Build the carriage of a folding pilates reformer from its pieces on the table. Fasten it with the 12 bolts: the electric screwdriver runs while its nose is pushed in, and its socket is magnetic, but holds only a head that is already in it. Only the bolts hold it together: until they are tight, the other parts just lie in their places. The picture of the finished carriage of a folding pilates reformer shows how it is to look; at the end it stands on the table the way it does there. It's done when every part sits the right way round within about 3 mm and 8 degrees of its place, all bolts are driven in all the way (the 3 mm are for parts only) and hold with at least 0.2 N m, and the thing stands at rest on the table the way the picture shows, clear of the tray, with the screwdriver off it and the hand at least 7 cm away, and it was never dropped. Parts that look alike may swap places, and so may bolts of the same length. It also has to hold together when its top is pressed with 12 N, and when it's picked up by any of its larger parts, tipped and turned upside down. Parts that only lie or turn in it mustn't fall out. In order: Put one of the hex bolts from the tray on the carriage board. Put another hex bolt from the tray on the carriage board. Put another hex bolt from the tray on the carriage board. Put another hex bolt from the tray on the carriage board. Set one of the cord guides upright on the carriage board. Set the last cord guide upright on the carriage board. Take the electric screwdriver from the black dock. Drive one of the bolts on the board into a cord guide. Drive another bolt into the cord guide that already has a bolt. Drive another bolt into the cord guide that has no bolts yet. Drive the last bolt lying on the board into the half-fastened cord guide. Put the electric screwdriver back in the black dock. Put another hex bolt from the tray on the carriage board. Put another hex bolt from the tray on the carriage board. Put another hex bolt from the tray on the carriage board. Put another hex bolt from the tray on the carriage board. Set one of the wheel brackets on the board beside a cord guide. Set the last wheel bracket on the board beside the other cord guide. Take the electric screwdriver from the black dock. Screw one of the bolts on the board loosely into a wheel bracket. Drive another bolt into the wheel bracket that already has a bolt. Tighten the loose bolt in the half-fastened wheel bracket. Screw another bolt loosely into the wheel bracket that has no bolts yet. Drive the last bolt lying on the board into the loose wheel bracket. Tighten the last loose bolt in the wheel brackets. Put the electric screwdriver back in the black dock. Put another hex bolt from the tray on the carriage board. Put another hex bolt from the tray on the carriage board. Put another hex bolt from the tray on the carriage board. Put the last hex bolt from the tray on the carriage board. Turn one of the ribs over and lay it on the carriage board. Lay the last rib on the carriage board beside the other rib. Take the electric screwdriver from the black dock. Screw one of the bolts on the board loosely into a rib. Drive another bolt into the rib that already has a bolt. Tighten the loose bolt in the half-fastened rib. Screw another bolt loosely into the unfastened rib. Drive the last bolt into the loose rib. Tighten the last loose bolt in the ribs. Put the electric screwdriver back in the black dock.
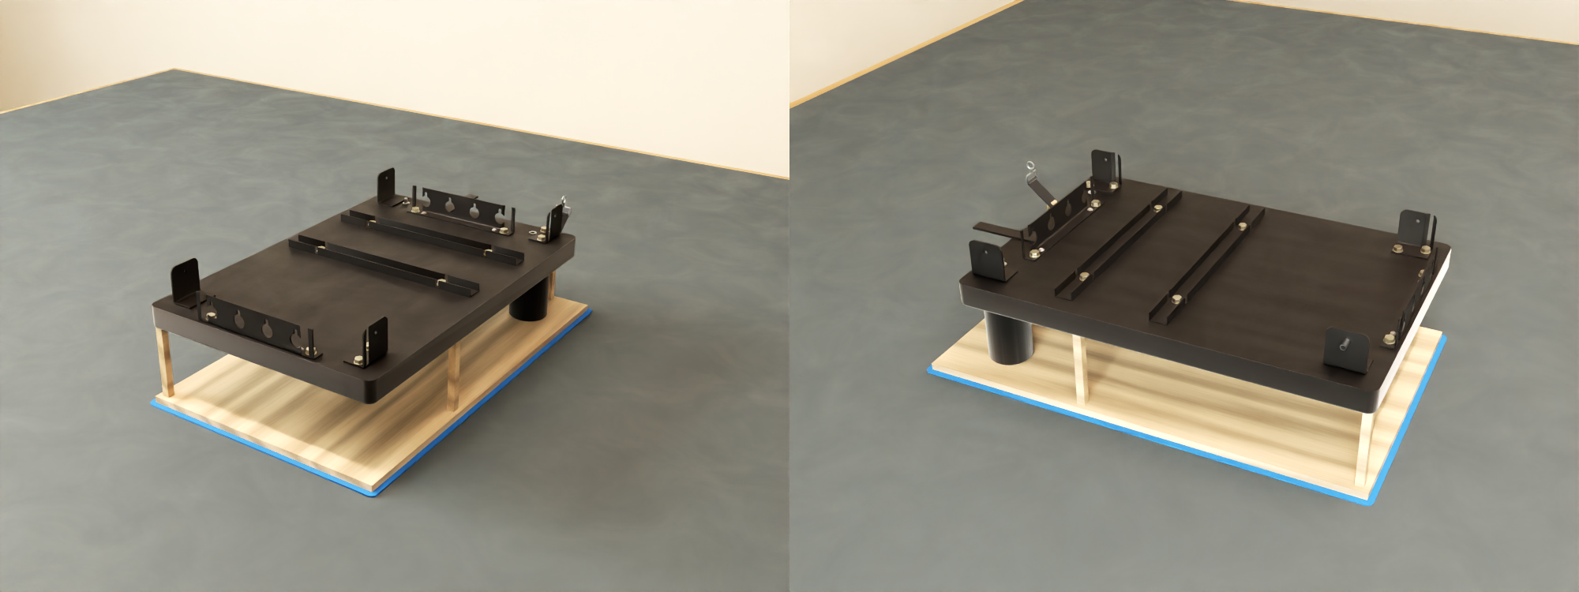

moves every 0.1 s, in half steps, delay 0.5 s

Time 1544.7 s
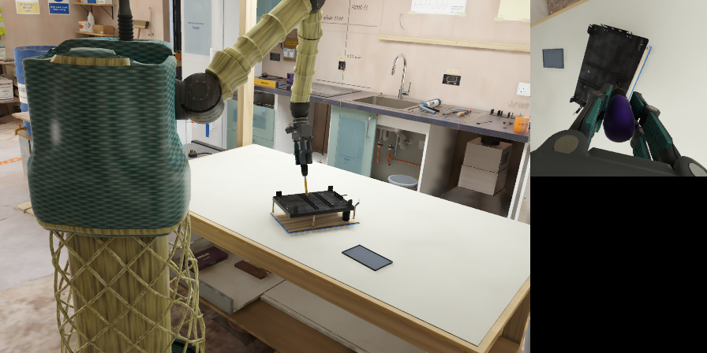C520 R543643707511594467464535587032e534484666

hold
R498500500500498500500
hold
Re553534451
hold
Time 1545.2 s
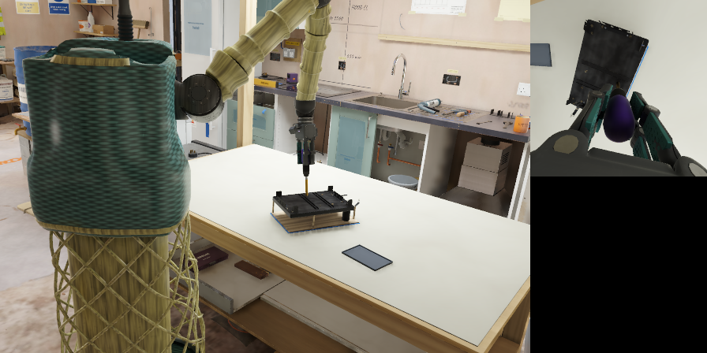C520 R545642701506598482455519587032e541481650

hold
hold
hold
R494498500
R496496500
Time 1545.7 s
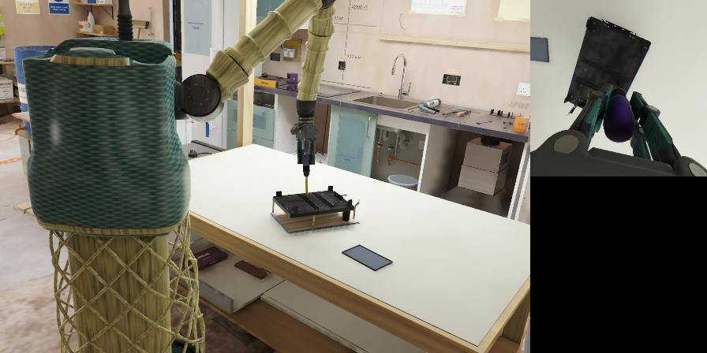C520 R544642700507598483453518586032e547485644

R500494500
R502490502
R500486502
R496480500
R492478496
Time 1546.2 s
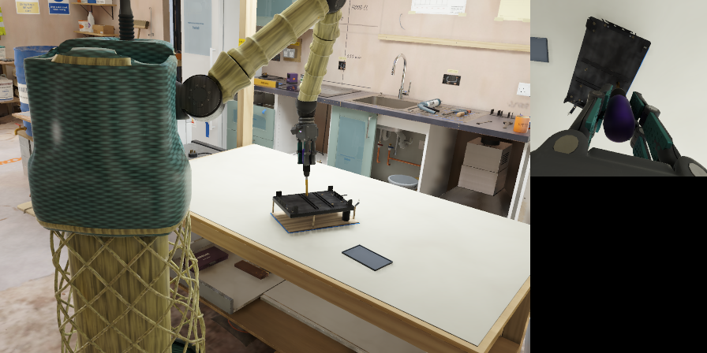C520 R544641700507598483453518586032e546485644

R486476494e480480496
R486476492e472474504
R488482492e472474508
R490488494e478480510
R494494498
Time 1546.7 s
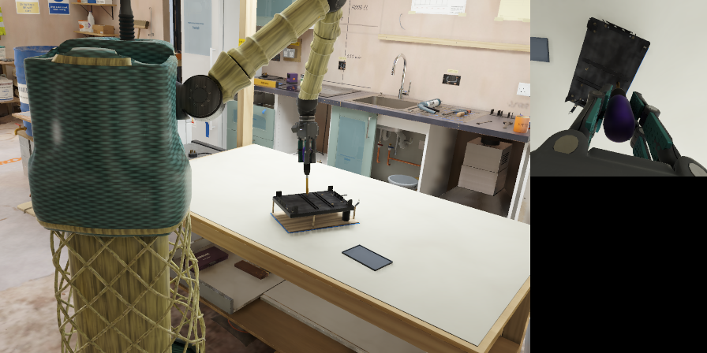C520 R545639701506598483453517586032e546483641

hold
R498498500
hold
hold
hold
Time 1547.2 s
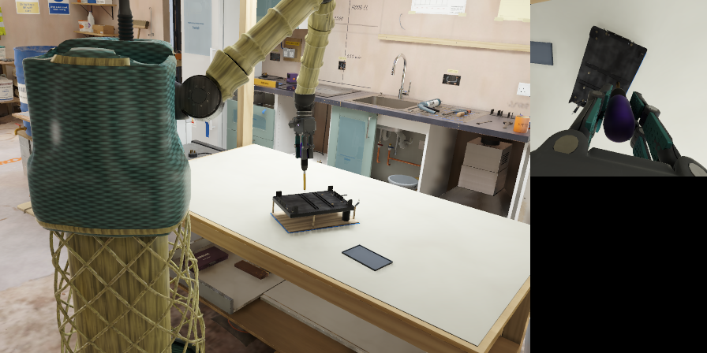C520 R542634699506598483453518586032e540477643

hold
hold
hold
hold
hold
hold
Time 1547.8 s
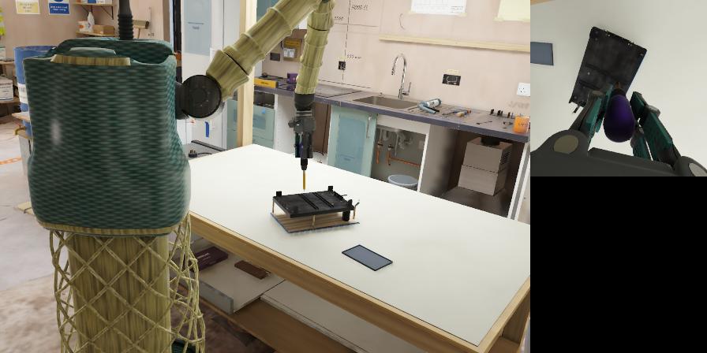C520 R541634699506598483453518586032e540477643

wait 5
R498496498500504500500
R498496496502510500500
R498496494504518500500
R496494492506528500500
R496494490508538500500
R496494488508544500500
R496494488508546500500
R496494488510548500500
R492494490510548498500
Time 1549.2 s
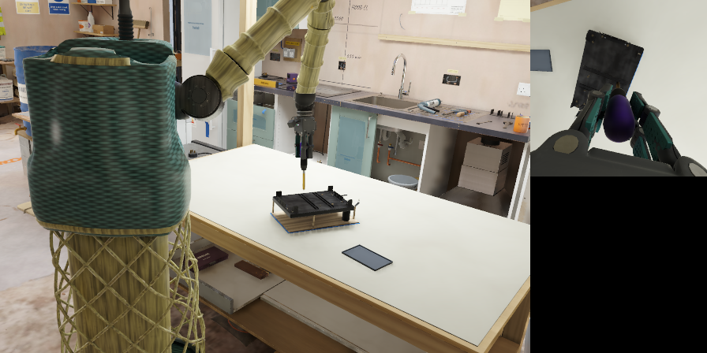C520 R541634698504599486465515593032e539476641

R488494490508548498500
R486494490506546496500
R486498488506546496500
R488500490504540498500
R492500492504532498500
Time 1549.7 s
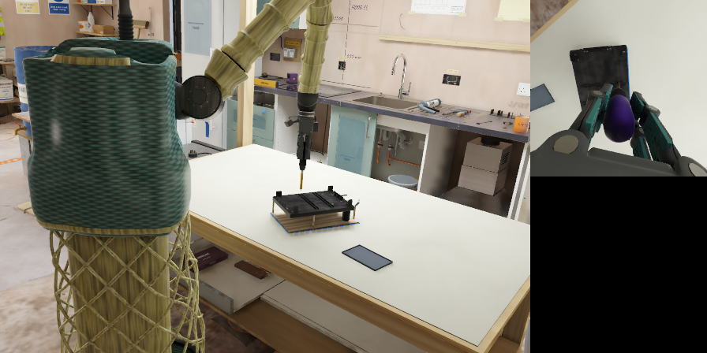C520 R540633695499600494509506599032e535471639

R494502494502522498500
R494502498502512500500
hold
hold
hold
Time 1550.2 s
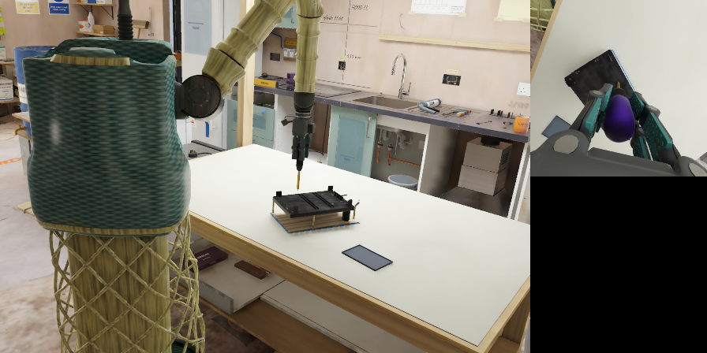C520 R537633692501600500547500588032e525465646

hold
hold
hold
hold
hold
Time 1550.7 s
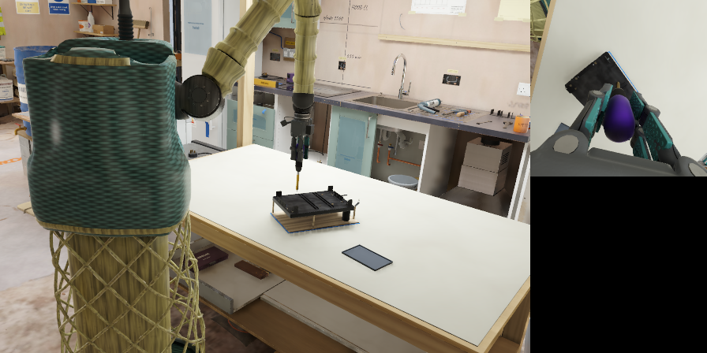C520 R537634692501600501552499585032e524465647

hold
hold
hold
hold
hold
hold
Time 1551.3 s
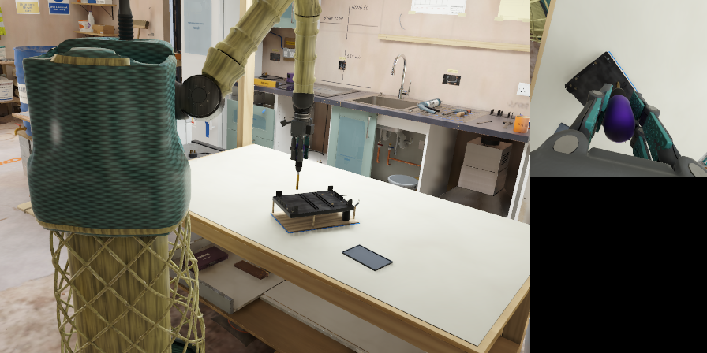C520 R537634692501600501552499586032e524465647

hold
hold
hold
hold
hold
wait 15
